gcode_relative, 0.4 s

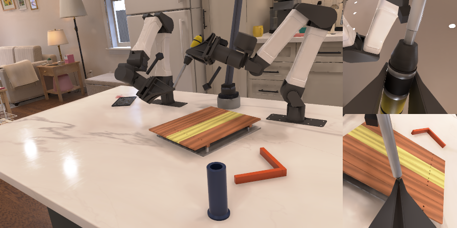R 279 -95 144, 7 92 -38, 82 16 56, 2. L 195 -53 262, 11 -92 36, 82 29 49, 32. Camera 1110 585 411, -73 -60 -32, -61 79 -10

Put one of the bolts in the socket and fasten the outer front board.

T1 G91 G1 X-1.3 Y-0.3 Z0.9 A-0.7 B0.8 C1.1 S0.0
T2 G91 G1 X-0.1 Y-1.1 Z-0.8 A1.0 B-0.3 C-1.5 S26.5
